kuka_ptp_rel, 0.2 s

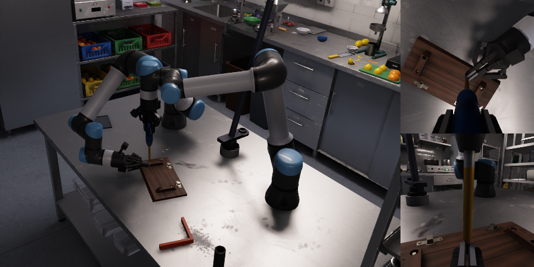R joints 5 46 88 53 45 5, 465 -79 823, -76 64 -11, 64 77 2, 2. L joints 39 16 85 102 90 50, 448 -64 1020, 0 -1 -100, 20 -98 1, 32. Camera 1267 1269 1892, -56 -67 -50, -79 62 5

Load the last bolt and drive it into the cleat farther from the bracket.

R: GRIP(0.2)
L: PTP_REL {A1 0.02, A2 0.03, A3 -0.07, A4 -0.06, A5 0.07, A6 -2.47}
L: GRIP(22.6)
